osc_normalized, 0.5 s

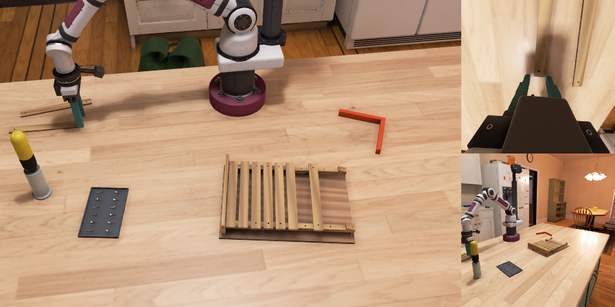R 59 -457 28, 0 0 -100, -100 1 0, 34. Camera 1131 -171 995, -67 9 -74, 13 99 0

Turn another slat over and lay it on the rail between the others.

[-0.007, -0.043, -0.081, 0.005, 0.000, 0.000, 0.24]
